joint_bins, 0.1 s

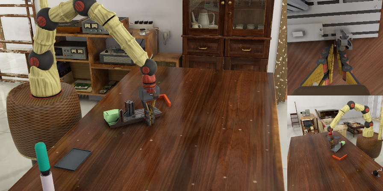R joints 3 21 40 79 0 41 -133, 628 -26 20, -1 0 -100, 76 65 -1, 8. Torso joints 130. Base. Camera 1090 -1492 809, -29 87 -39, 95 30 -4

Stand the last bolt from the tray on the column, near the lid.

128 128 128 128 128 128 128 17 128 128 128 128
